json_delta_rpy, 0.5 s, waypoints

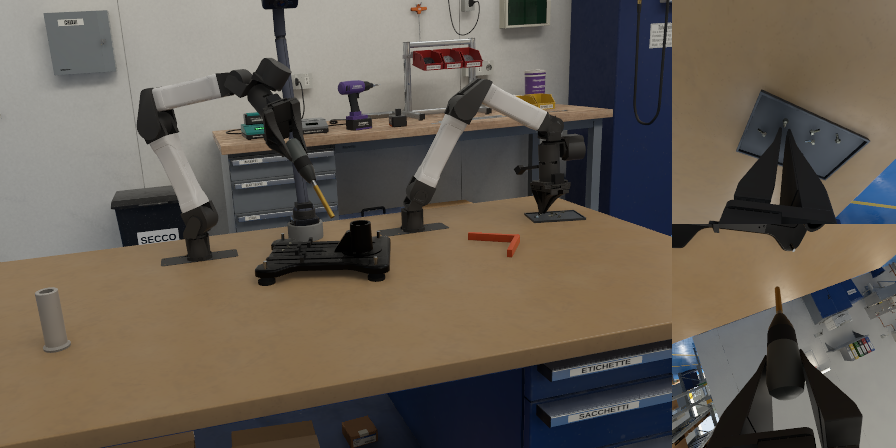R 285 -56 1044, 82 29 -49, -20 95 23, 37. L 103 686 781, 9 1 -100, -1 100 1, 7. Camera 1686 -300 1251, -94 22 -26, 24 97 -6

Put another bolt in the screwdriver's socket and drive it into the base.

{"right": {"position": {"x": 0.0, "y": 0.0, "z": 0.1}, "rotation": {"roll": 0.0, "pitch": -0.1, "yaw": -0.1}, "grip": 0.37}, "left": {"position": {"x": -0.1, "y": -1.3, "z": -5.3}, "rotation": {"roll": 0.1, "pitch": 0.0, "yaw": 0.0}}}
